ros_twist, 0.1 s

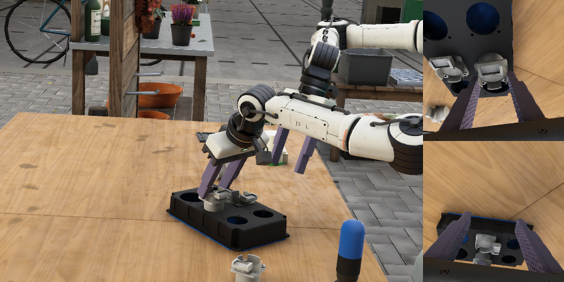R 465 -37 879, 28 22 -94, -61 80 1, 73. L 635 81 851, 27 -46 -85, 80 59 -7, 46. Base. Camera 690 1506 1363, -3 -96 -27, -100 1 6

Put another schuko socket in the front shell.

right_twist: {linear: {x: 0.000, y: 0.000, z: 0.000}, angular: {x: 0.00, y: 0.00, z: 0.00}}
right_gripper: {position: 0.073}
left_twist: {linear: {x: -0.013, y: -0.012, z: -0.018}, angular: {x: 0.07, y: -0.14, z: 0.00}}
left_gripper: {position: 0.036}
cmd_vel: {linear: {x: 0.000, y: 0.000}, angular: {z: 0.00}}
